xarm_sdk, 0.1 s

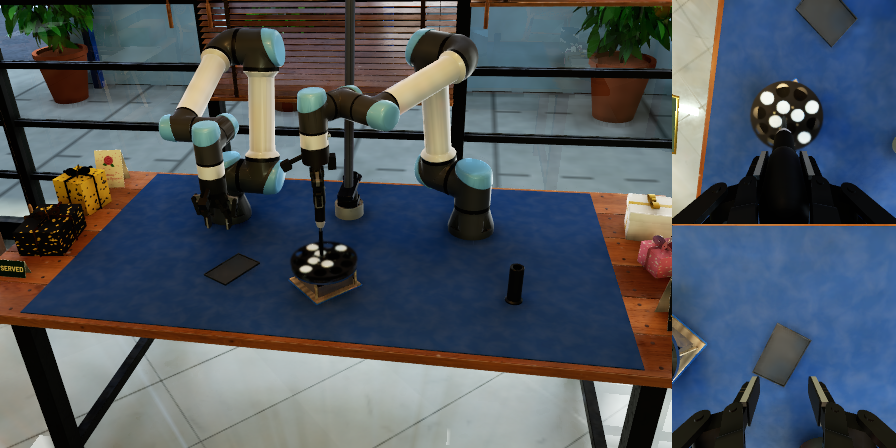R 434 -305 950, 1 0 -100, 0 -100 0, 52. L 433 -1 1048, 3 2 -100, -97 -26 -4, 34. Camera 2000 385 1867, -85 -19 -49, -19 98 -4
right.set_servo_cartesian([433.5, -305.4, 950.2, 179.8, -0.3, 0.0])
right.set_gripper_position(520)
left.set_servo_cartesian([432.8, -1.2, 1048.2, -177.9, 0.6, -75.1])
left.set_gripper_position(336)

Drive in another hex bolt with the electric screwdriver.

left.set_servo_cartesian([432.2, -1.3, 1049.6, -177.9, 0.6, -75.1])
left.set_gripper_position(239)
